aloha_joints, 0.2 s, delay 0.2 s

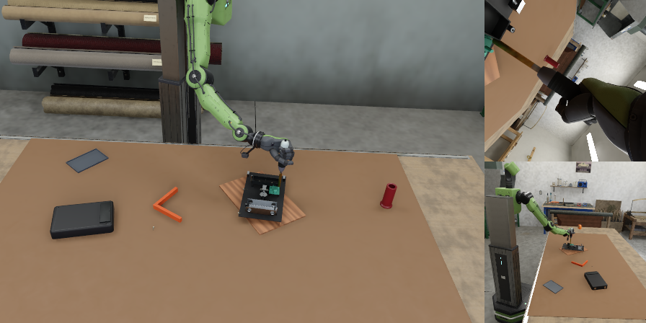R joints 10 35 50 23 -55, 581 -549 972, 68 -73 -6, 73 69 -4, 0, tips 35 64 103, 20 38 67, 5 37 67, -9 35 60. Torso joints 860. Base. Camera 792 -1859 1953, -23 77 -60, 95 32 4
[0.174, 0.607, 0.880, 0.397, -0.966, 0.00, 0.035, 0.064, 0.103, 0.020, 0.038, 0.067, 0.005, 0.037, 0.067, -0.009, 0.035, 0.060, 0.860, 0.000, 0.000, 0.000]

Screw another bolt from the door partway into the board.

[0.197, 0.601, 0.837, 0.416, -0.977, 0.00, 0.034, 0.065, 0.102, 0.020, 0.045, 0.058, 0.006, 0.047, 0.059, -0.010, 0.044, 0.053, 0.859, 0.000, 0.000, 0.000]
